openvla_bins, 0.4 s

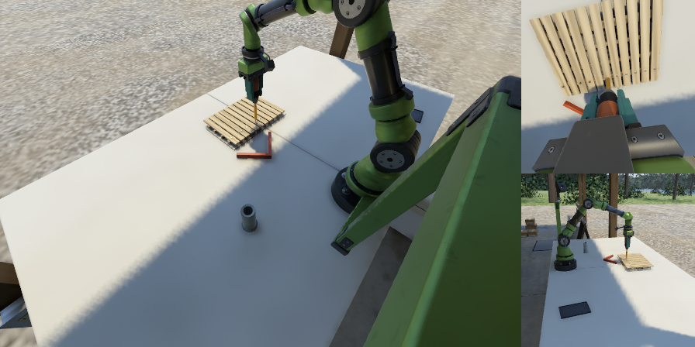R -23 -297 695, 1 59 81, 69 -59 42, 33. Camera 1297, 0 -59 -80

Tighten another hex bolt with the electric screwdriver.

127 131 132 128 128 128 63
